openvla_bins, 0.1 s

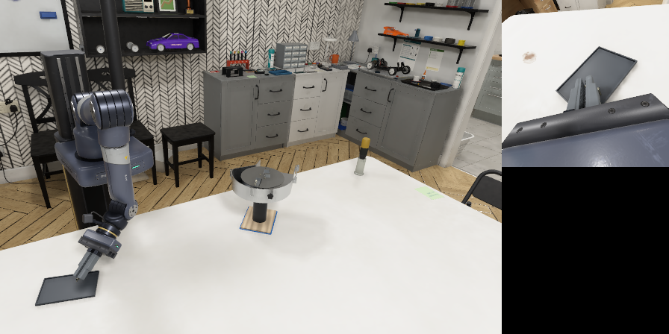R -487 306 961, -37 80 -48, -91 -22 34, 6. Base. Camera 776, 5 -88 -46

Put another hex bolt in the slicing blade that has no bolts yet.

134 114 126 126 137 127 1 128 128 128
